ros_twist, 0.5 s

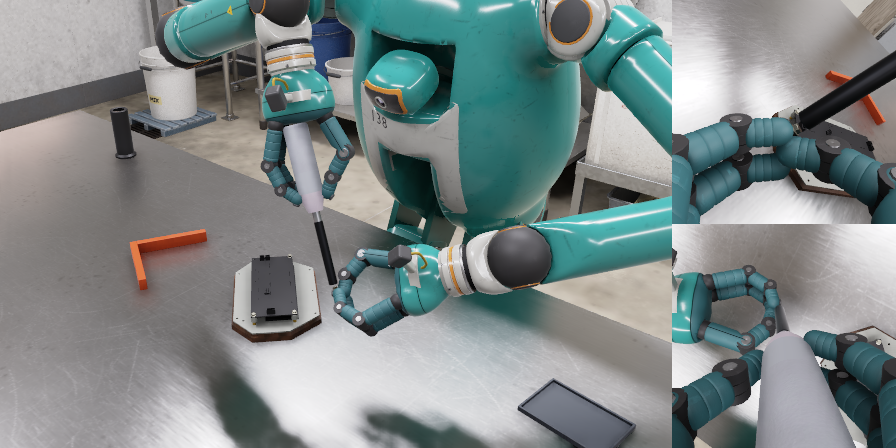R 464 98 240, 15 34 -93, 51 -83 -23, 18, tips 0 -17 143, 12 20 145, -12 16 145. L 480 149 112, 42 -83 -38, -64 -56 52, 0, tips 0 5 129, 12 -3 130, -12 -3 130. Base. Camera 1029 642 608, -66 -59 -47, -66 75 -1

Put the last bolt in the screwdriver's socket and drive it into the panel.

right_twist: {linear: {x: 0.000, y: 0.000, z: 0.000}, angular: {x: 0.00, y: 0.00, z: 0.00}}
right_gripper: {position: 0.004}
right_thumb: {thumb_x: 0.000, thumb_y: 0.000, thumb_z: 0.000}
right_index: {index_x: 0.000, index_y: 0.000, index_z: 0.000}
right_middle: {middle_x: 0.000, middle_y: 0.000, middle_z: 0.000}
left_twist: {linear: {x: -0.001, y: -0.004, z: 0.009}, angular: {x: 0.00, y: 0.00, z: -0.02}}
left_gripper: {position: 0.000}
left_thumb: {thumb_x: 0.000, thumb_y: 0.000, thumb_z: 0.000}
left_index: {index_x: 0.000, index_y: 0.000, index_z: 0.000}
left_middle: {middle_x: 0.000, middle_y: 0.000, middle_z: 0.000}
cmd_vel: {linear: {x: 0.000, y: 0.000}, angular: {z: 0.000}}
